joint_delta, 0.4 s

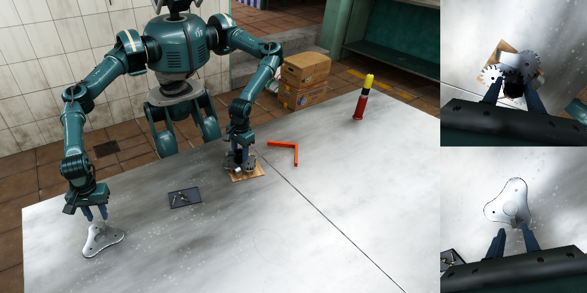R joints 76 52 -83 44 -93 81 13, 539 -527 72, 0 0 -100, -38 -93 0, 34. L joints 89 10 -108 72 -85 73 -17, 511 21 71, -1 1 -100, -98 -19 0, 46. Torso joints 363. Base. Camera 1256 -461 806, -70 37 -62, 49 87 -3

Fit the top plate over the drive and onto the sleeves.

R476491502484504471492500 B500500500
